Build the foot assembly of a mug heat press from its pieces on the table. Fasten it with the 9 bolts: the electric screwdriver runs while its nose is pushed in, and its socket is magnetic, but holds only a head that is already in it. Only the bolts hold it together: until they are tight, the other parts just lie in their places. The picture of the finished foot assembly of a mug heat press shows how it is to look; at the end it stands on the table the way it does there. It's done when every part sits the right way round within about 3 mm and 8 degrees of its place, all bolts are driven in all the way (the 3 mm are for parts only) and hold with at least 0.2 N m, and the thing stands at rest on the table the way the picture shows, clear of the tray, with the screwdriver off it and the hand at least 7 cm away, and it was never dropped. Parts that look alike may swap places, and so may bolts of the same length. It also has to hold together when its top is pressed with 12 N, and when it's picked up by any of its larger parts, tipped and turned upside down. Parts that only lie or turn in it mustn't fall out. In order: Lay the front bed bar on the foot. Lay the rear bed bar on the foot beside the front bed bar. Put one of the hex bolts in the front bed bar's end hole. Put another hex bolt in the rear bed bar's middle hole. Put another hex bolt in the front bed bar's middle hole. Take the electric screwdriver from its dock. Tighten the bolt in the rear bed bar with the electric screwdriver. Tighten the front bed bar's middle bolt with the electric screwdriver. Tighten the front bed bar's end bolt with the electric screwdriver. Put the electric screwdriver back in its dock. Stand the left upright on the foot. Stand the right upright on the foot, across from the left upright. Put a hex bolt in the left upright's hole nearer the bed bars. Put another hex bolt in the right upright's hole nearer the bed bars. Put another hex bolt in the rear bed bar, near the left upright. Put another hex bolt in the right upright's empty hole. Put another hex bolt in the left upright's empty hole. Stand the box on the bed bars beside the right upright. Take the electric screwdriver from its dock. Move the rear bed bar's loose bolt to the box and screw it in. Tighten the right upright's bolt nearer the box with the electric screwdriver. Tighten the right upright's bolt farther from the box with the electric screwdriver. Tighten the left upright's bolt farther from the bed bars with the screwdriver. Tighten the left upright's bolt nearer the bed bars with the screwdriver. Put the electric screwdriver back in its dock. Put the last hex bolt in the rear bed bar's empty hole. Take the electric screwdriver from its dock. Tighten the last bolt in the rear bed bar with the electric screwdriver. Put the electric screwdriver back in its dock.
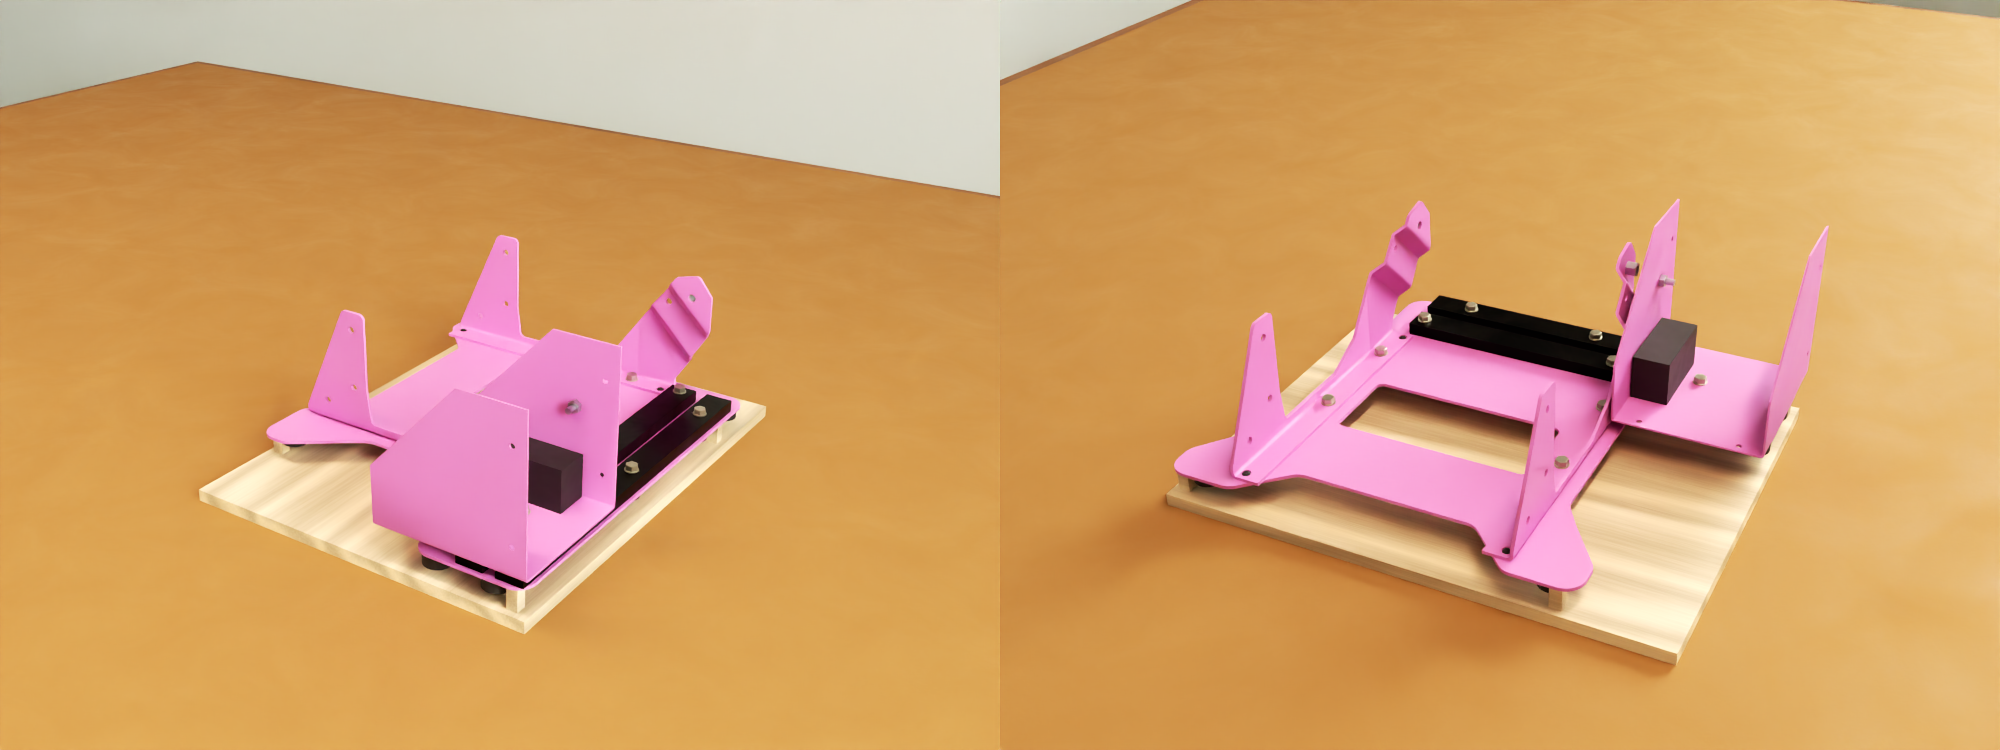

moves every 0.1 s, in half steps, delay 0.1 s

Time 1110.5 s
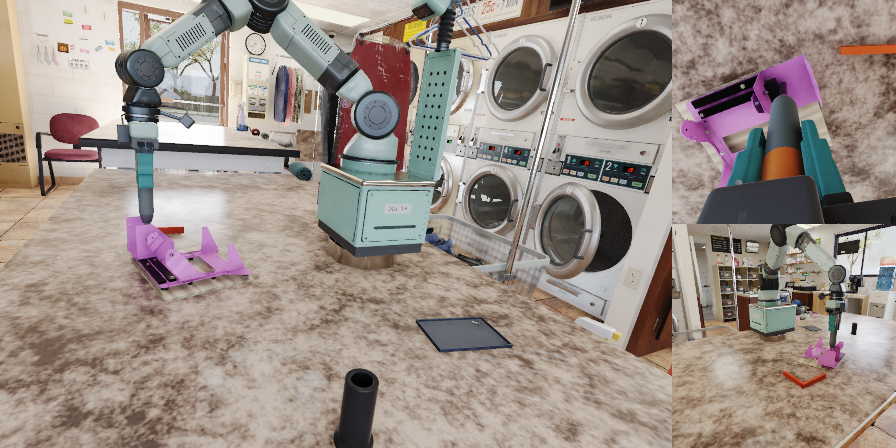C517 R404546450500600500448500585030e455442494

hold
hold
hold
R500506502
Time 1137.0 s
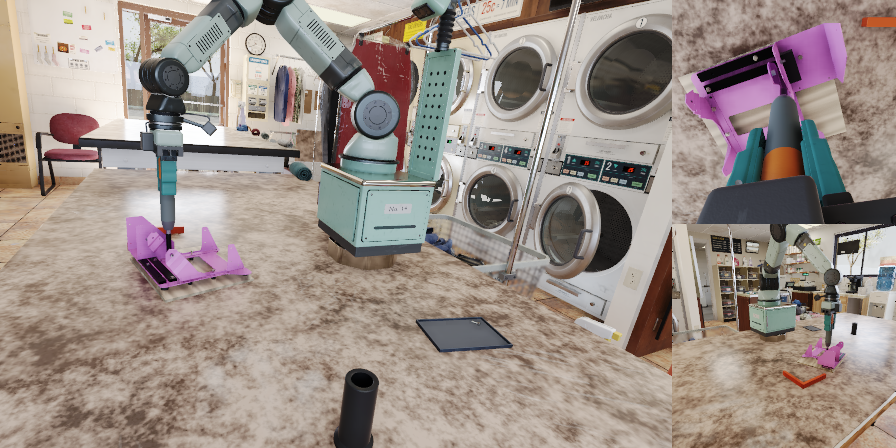C517 R416549449500600499445500583030e459437494

hold
hold
hold
hold
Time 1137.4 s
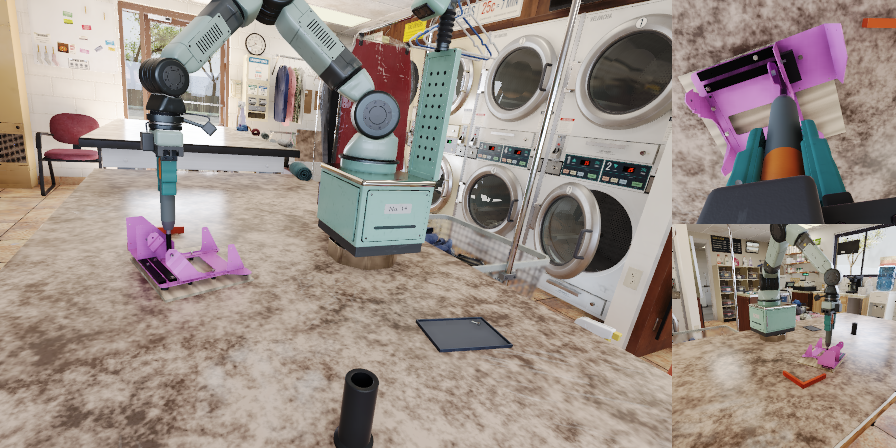C517 R416549449500600500444500583030e459437494

hold
R502498501
R500464502
R500436502
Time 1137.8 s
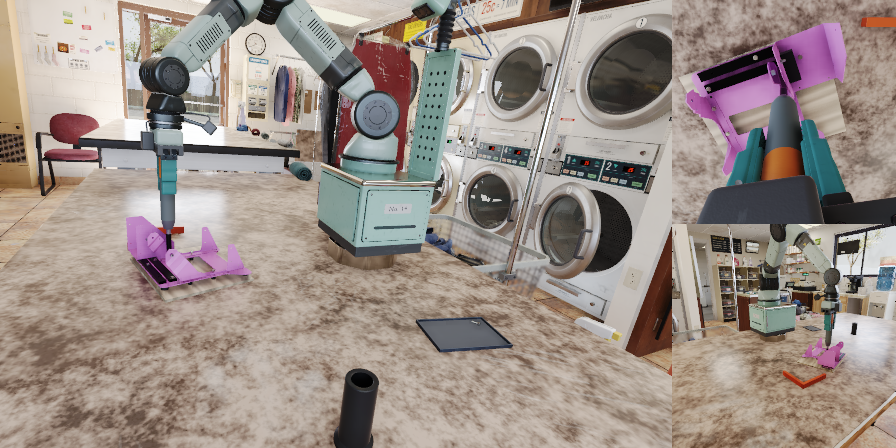C517 R417548449500600499445500583030e460436494

R500444500
hold
hold
hold
hold
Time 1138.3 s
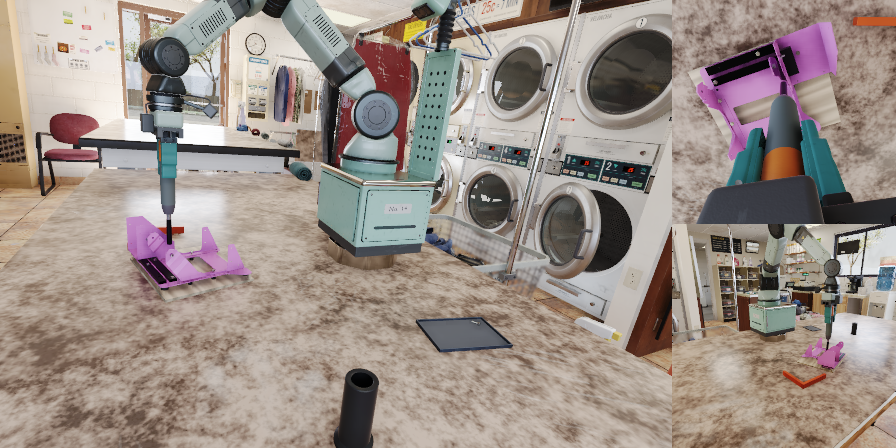C517 R417540449500600499445500583030e464432495

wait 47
R508492508
R521484517500502500500
R534484529500504500500
R544490534500504500500
R536498530500504500500e521480519
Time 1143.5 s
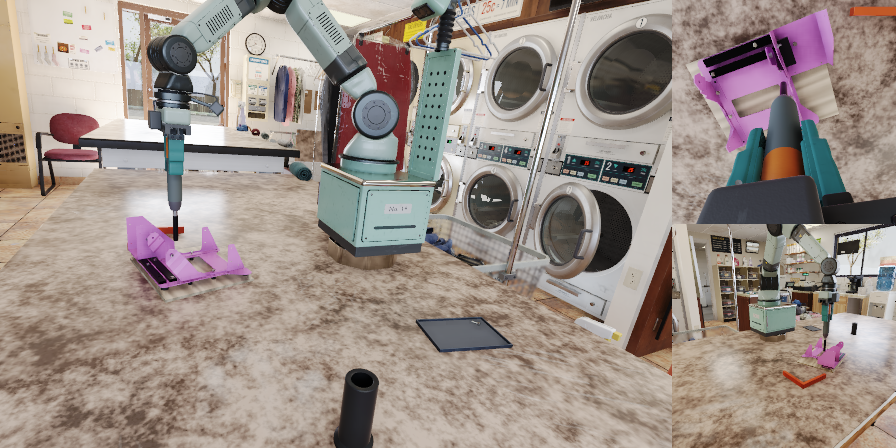C517 R421538452500600499446500584030e467429497

R524504521
R511504512
hold
hold
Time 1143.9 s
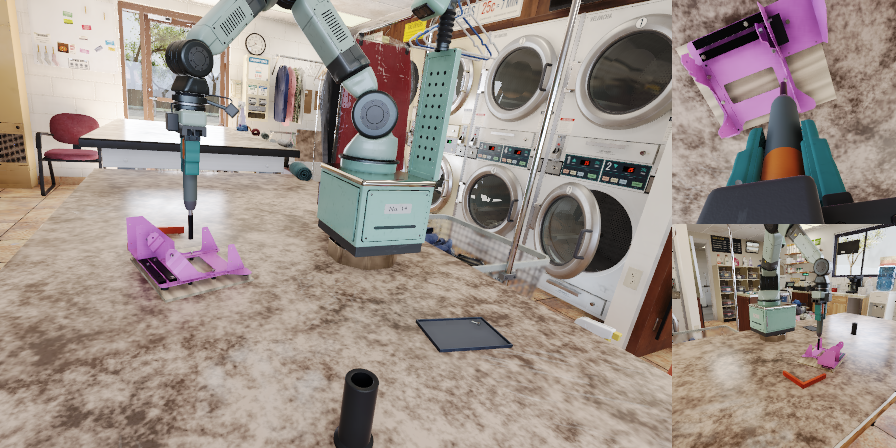C517 R426538457499600499447500585030e470426500

hold
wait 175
R500504500
R500512502
R501520504
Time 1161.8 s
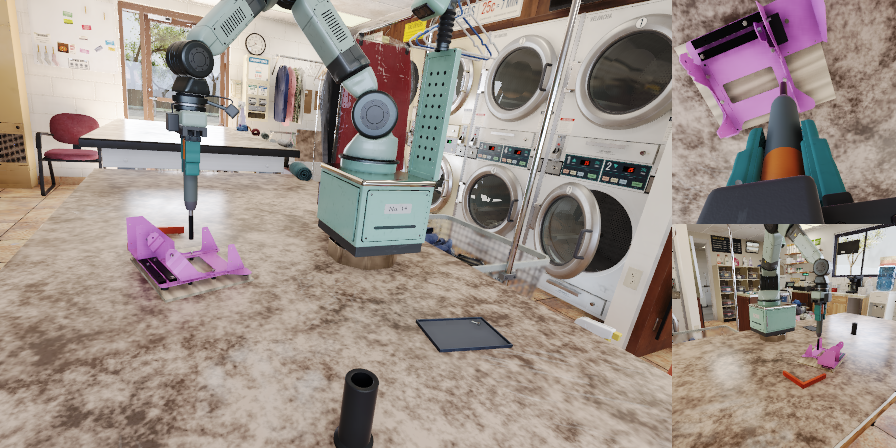C517 R426539457500600499447500585030e470426500

R501522506
R501520504
R500512500
R498506500
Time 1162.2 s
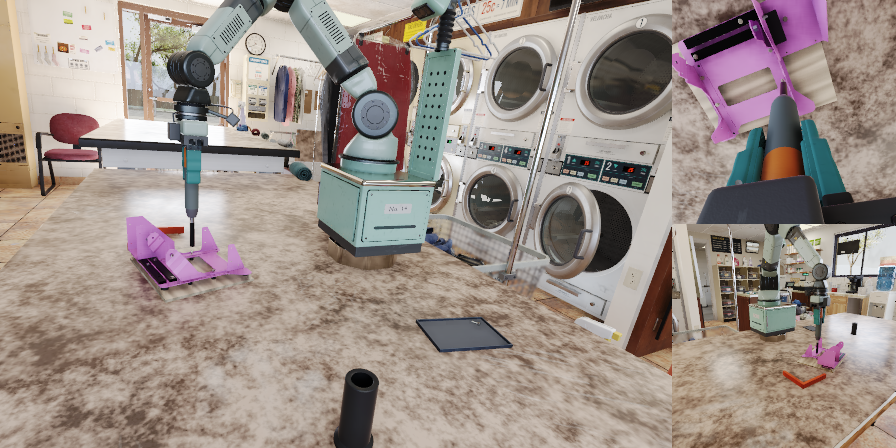C517 R426544458500600499447500585030e468428500

R498504500
R500504500
R502506500
hold
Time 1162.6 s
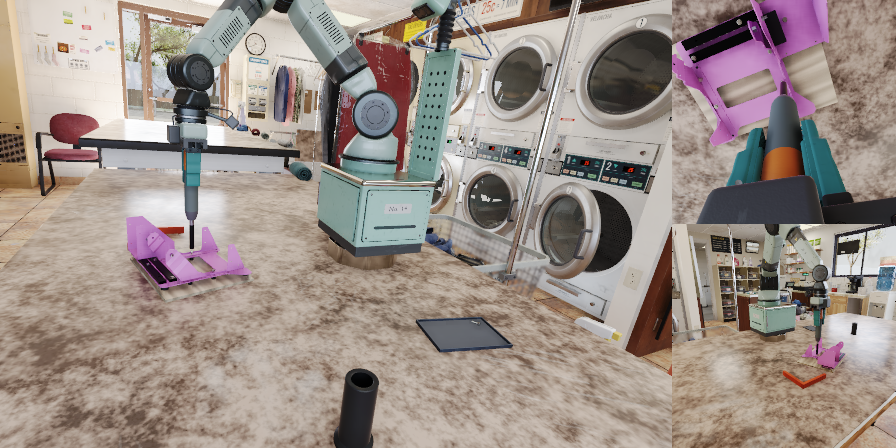C517 R426545458499600500447500585030e467428499

R502502500
R500502500
R500502500
R500502500
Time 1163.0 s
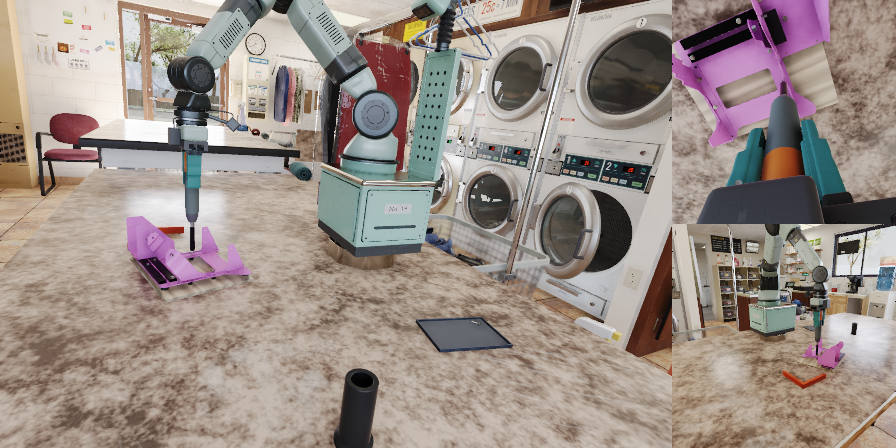C517 R426546458500600500447500585030e467429499

hold
hold
hold
R498498500502500500500
